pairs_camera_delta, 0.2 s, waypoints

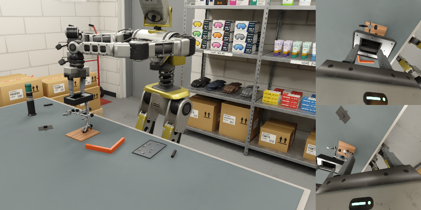R -444 -176 1459, -2 95 33, -6 -33 94, 84. L -381 -60 1278, -7 96 26, 56 -18 81, 54. Base. Camera 595, 2 -94 -33

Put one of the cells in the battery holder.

L: position x=+0 y=+3 z=+1 grip=-8 | base forward=+0 left=+0 turn_left=+0.0
